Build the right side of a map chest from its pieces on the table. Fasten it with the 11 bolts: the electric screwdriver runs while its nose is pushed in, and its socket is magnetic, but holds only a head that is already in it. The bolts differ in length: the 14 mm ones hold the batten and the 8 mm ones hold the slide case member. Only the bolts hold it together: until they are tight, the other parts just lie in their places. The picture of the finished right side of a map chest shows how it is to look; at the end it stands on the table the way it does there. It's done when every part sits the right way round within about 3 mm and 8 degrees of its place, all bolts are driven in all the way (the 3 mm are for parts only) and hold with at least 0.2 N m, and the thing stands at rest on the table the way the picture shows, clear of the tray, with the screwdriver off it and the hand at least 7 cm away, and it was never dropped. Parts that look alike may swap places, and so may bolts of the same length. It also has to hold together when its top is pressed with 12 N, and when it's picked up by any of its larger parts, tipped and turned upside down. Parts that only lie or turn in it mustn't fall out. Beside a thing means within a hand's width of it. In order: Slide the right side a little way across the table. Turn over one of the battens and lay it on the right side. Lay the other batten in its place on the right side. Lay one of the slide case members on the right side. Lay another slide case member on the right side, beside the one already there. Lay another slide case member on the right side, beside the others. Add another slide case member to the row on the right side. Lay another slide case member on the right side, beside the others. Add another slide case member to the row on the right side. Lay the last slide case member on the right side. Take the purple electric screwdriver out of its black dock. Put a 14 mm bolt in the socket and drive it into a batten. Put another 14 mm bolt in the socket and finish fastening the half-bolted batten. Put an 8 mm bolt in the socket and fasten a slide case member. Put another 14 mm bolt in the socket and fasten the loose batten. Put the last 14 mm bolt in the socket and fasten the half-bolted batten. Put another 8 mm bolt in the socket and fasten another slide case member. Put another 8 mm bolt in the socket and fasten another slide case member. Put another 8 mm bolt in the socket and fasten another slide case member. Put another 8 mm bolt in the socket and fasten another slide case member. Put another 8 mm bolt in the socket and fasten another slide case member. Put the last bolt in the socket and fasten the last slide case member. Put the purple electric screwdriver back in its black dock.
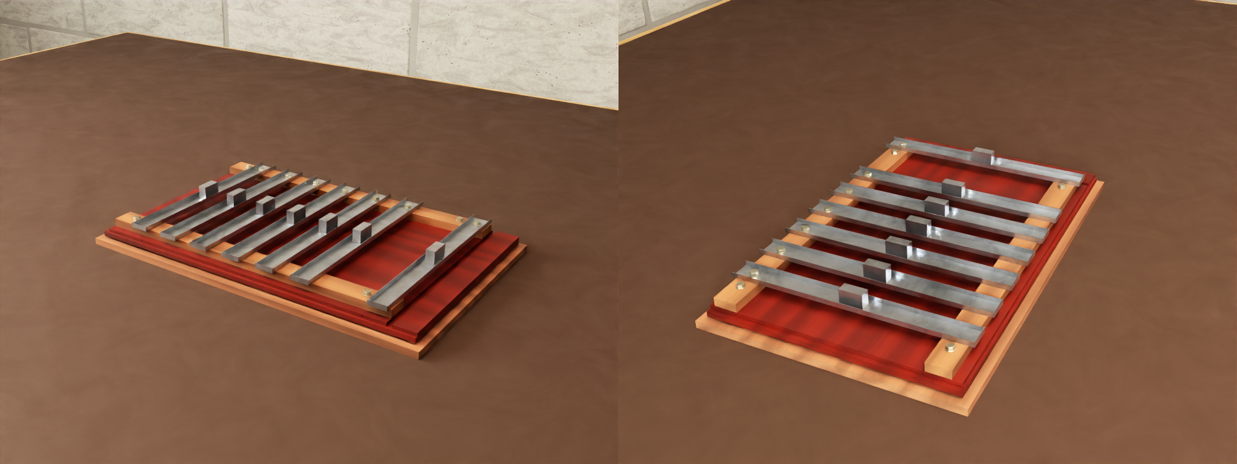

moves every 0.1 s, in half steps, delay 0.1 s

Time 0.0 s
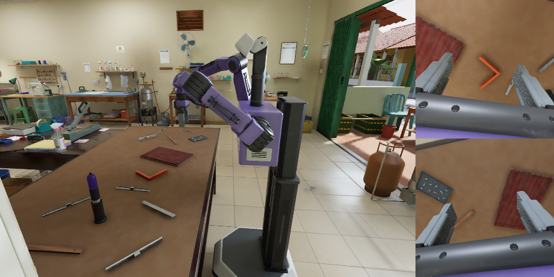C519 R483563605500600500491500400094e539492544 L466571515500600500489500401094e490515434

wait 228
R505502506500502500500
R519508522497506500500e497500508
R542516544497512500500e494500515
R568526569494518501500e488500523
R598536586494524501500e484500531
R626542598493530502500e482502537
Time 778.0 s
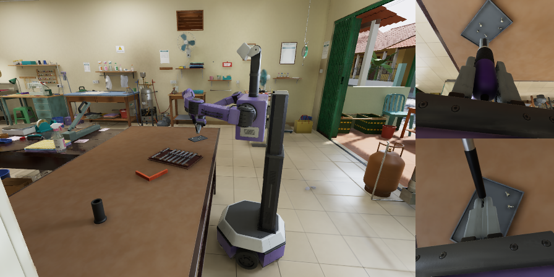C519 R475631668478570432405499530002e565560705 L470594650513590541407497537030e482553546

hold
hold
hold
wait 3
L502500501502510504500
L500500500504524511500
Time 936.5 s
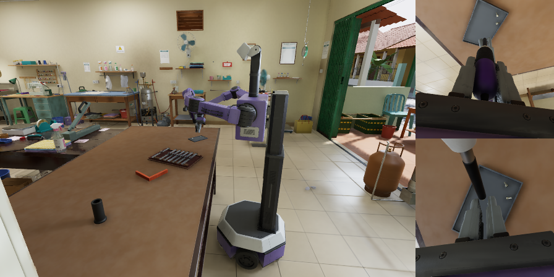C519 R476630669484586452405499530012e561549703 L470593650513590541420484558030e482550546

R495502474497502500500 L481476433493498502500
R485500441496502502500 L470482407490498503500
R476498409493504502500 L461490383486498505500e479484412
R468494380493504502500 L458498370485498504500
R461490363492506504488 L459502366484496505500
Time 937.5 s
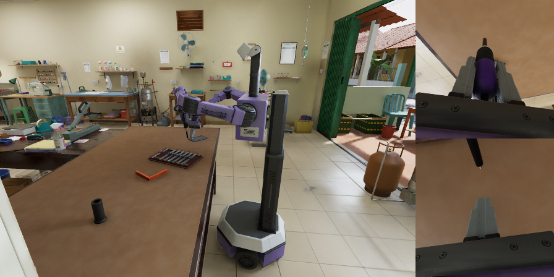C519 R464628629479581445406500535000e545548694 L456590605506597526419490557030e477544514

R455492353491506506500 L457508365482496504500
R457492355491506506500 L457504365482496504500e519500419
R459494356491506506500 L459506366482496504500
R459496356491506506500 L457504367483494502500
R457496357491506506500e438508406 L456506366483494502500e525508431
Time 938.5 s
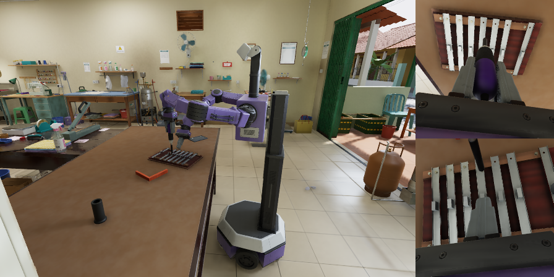C519 R447628570471572437409500542000e517551659 L439594552500600504415498553030e486546483

R488522466 L496528479
R494520488 L500520493
Re497504490
L503504500
hold
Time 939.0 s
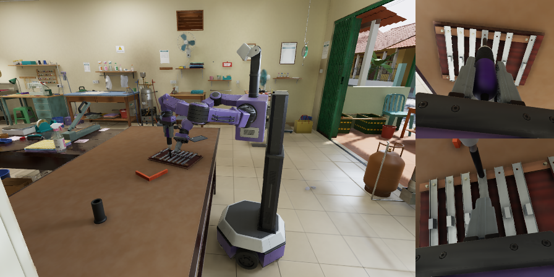C519 R445632563469571436410500543000e514556652 L438599548500600502415499553030e487548480

hold
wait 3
R500500500
hold
L502498501499500502500
hold
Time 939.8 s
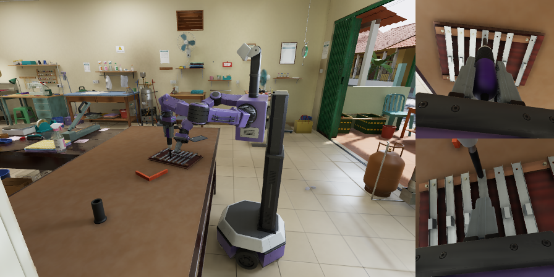C519 R445632563469571436410500543000e514555651 L438600548500600501415499553030e487548480

hold
hold
hold
hold
hold
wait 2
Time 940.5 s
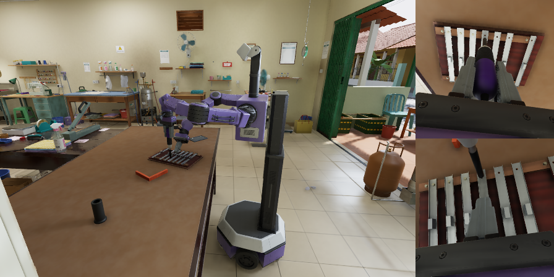C519 R445632563469571436410500543000e514555651 L438600548500600501415499553030e487548480

hold
hold
hold
hold
hold
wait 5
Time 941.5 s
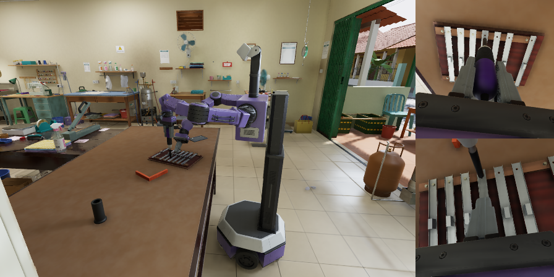C519 R445632563469571436410500543000e514555651 L438600548500600501415499553030e487548480

hold
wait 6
R502500501 L498496496
R503504500 L496498489
R506508499 L492500487
R504508498 L496502489
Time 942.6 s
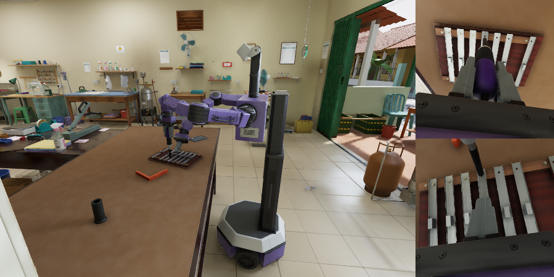C519 R445632563469571436410500543000e514555651 L438600547500600501415499553030e487548480

R503506500 L498504493
L501504498
L500504500
L502504501
L500504500
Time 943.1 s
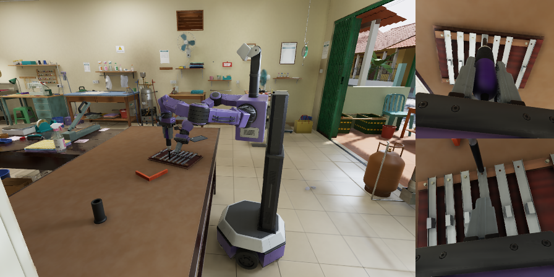C519 R445633563469571436410500543000e514556651 L437601546500600501415499553030e488549479

L502506501
hold
L502502501
hold
hold
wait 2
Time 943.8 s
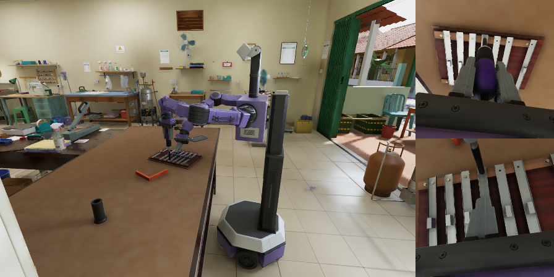C519 R445633563469571436410500543000e514556651 L438602546499600501415499553030e488549479

hold
hold
L502498501
R500500500
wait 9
L500500500
L500502500e498510499
L500504500
L500508500
R500502500 L501510498
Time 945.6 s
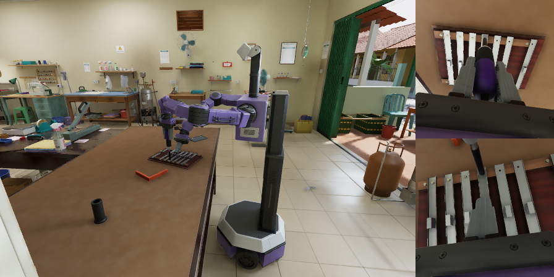C519 R445633563469571436410500543000e514556651 L438602546500600501415499553030e487550479

R500504500 L501512498
R500508500
R500510500 L500510500
R498510499
R498510499
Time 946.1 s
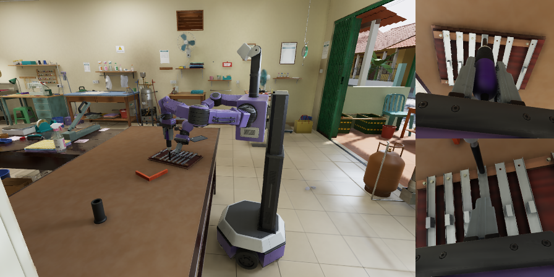C519 R445634563469571436410499543000e514557651 L438603546499600501415499553030e487551479

R497510500
R498512499
hold
hold
hold
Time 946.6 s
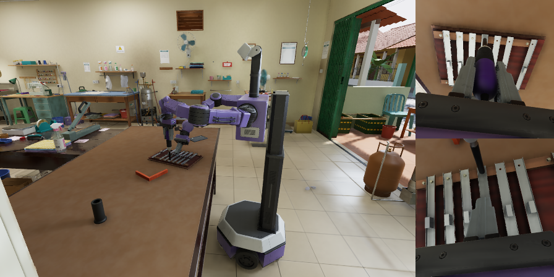C519 R445634563469570436410499543000e514558651 L438603546499600501415498553030e487551479

hold
hold
hold
L498510499
hold
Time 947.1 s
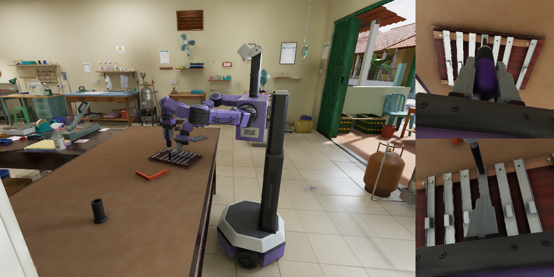C519 R445634563468570436410499543000e514558651 L438603546499600501415498553030e487551479

L498512499
hold
hold
hold
hold
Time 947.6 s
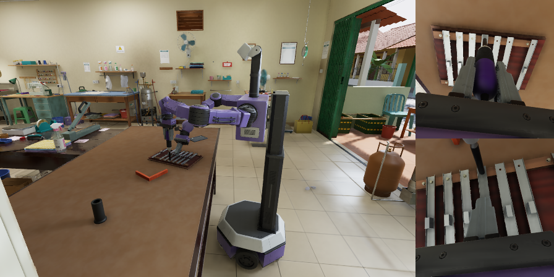C519 R445634563468570436410499543000e514558651 L438603546499600501415498553030e487551479

hold
hold
hold
L498510499
hold
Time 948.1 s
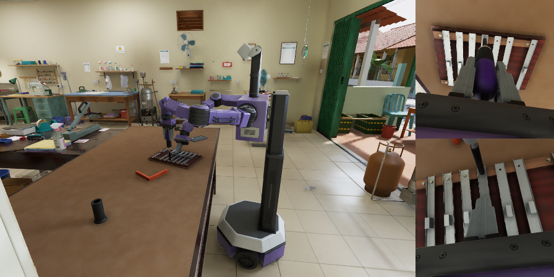C519 R445634563468570436410499543000e514558651 L438603546499600501415498553030e487551479

hold
L498510499
hold
L497512500
hold
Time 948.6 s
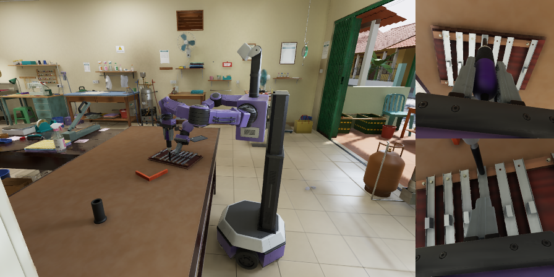C519 R445634563468570436410499543000e514558651 L438603546499600501415498553030e487551479

hold
hold
hold
hold
hold
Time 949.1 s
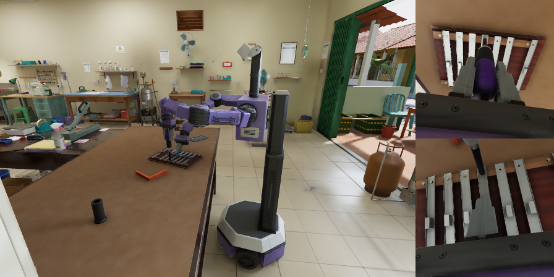C519 R445634563468570436410499543000e514558651 L438604546499600501415499553030e487551479

hold
hold
hold
hold
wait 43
L498508499501498498500
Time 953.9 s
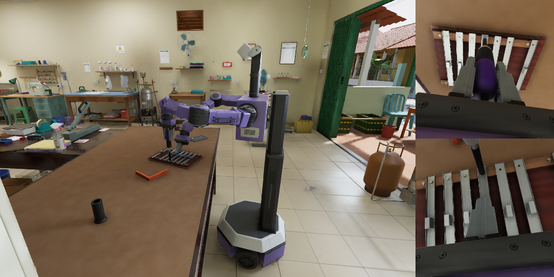C519 R445634563468570436410499543000e514558651 L438604546499600501415499553030e487551479

L498502499501496498500
L498492499501494498500
R499508502 L500478500500494500500
R499502502 L500460500500494500500
R502492504 L500442500
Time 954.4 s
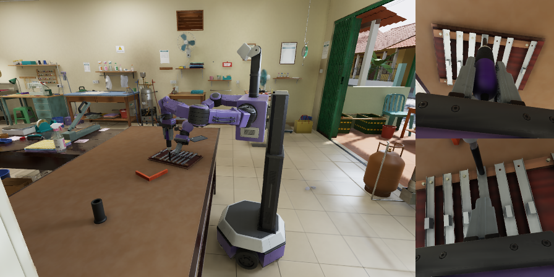C519 R445634563469570436410499543000e514557651 L438602546499600501413499550030e488550479

R505474506 L500440503
R507460520504502498500 L500450503
R513454542511504496500 L500466503
R523462572517506490500 L502482501
R534480604525510487500e529414532
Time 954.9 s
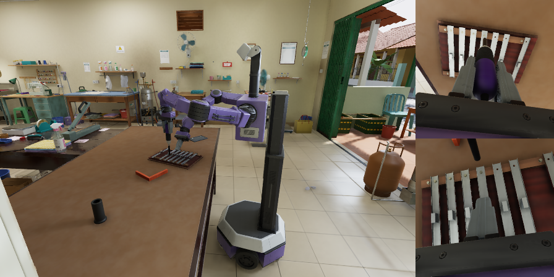C519 R446628568469573439410499545000e515552653 L438592547499600501413499549030e488545480

R543496628529512482500 L501496498
R547506643532514481500e540418533
R551508649533514480514
R551508649534514478500
R551508649532516477500
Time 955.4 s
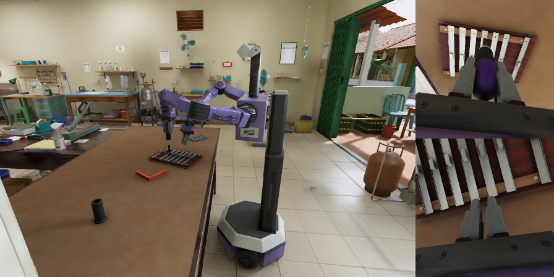C519 R455627595474587458415500552014e522535660 L438591546499600501413499549030e488545480

R551508649532516477500e538452523
R549510650531516476500
R551510649531514476500e530464513
R551512649532514474500
R552512647531514473500
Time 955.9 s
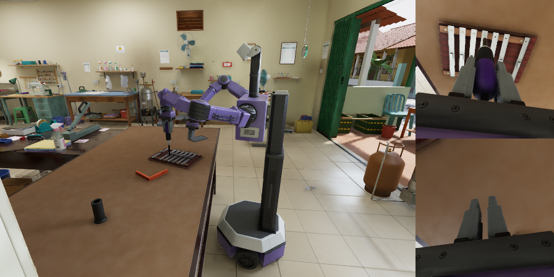C519 R465629626486597481421500562014e531525667 L438591546499600501413499549030e488545480

R552512650531514473500
R555512649529514472500e514488508
R555512649529514472500
R555512649529516472500
R553512648529516472500
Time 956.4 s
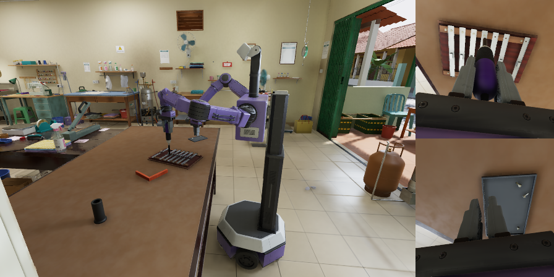C519 R476632657504600502428501569014e535521669 L438591546499600501413499549030e488545480

R553514643526514472500e493510502
R549518630525512474500
R542526604520510477500
R530530576515508484500
R517530543
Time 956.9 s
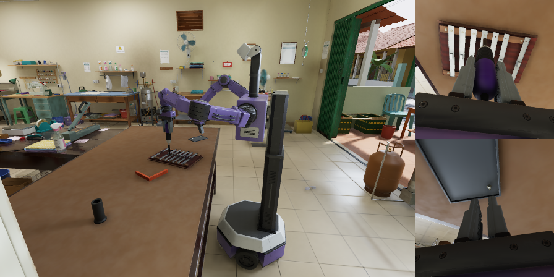C519 R485635683523596518435501576014e534524671 L438591546499600501413499549030e488545480

R509526522
R504518505 L502498501
R502510501
hold
hold
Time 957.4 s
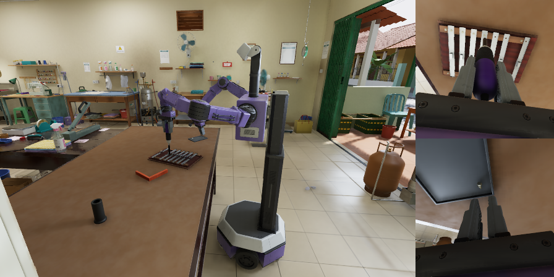C519 R487640687525595520436501577014e532528671 L438591546499600501413499549030e488545480

hold
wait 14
R500500500501500498495
R497500498
R494502495
R490502493
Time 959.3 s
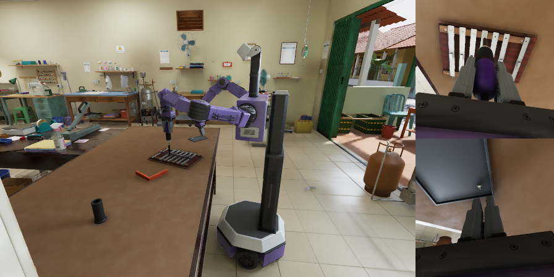C519 R487640687526594520436501577008e531528671 L438591546499600501413499549030e488545480

R490504490
R490504490
R493506492
R497508498
R500510500
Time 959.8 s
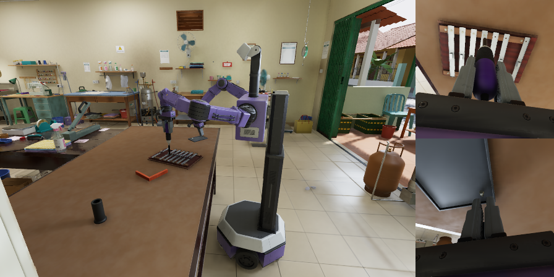C519 R485641685526594520436501577008e530530670 L438591546499600501413499549030e488545480

R502512501
R503512500
R501512498
R500508500
R500500500
